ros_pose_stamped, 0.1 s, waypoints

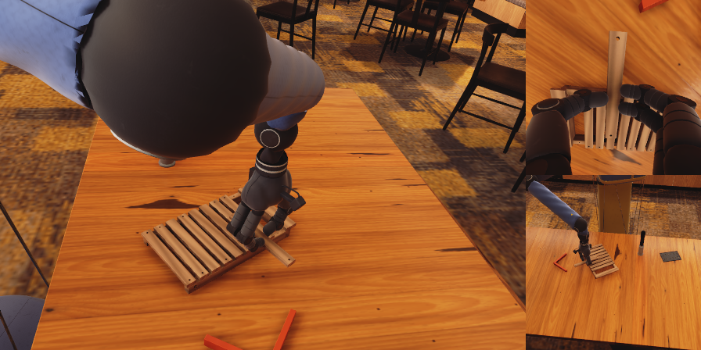R 649 -435 80, 0 0 -100, -97 -23 0, 15, tips 0 -19 158, 15 19 160, -15 19 160. Base. Camera 274 -962 708, 46 67 -58, 86 -50 10
pose: {position: {x: 0.6491, y: -0.4348, z: 0.0804}, orientation: {x: 0.783, y: -0.622, z: -0.002, w: 0.000}}
gripper: {position: 0.0155}
thumb: {thumb_x: 0.0000, thumb_y: -0.0192, thumb_z: 0.1581}
index: {index_x: 0.0152, index_y: 0.0188, index_z: 0.1597}
middle: {middle_x: -0.0152, middle_y: 0.0188, middle_z: 0.1597}
base: {forward: 0.0000, left: 0.0000, turn_left: 0.000}

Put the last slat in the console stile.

pose: {position: {x: 0.6741, y: -0.3623, z: 0.0795}, orientation: {x: 0.780, y: -0.626, z: -0.002, w: -0.001}}
gripper: {position: 0.0017}
thumb: {thumb_x: 0.0000, thumb_y: -0.0133, thumb_z: 0.1549}
index: {index_x: 0.0152, index_y: 0.0140, index_z: 0.1576}
middle: {middle_x: -0.0152, middle_y: 0.0140, middle_z: 0.1576}
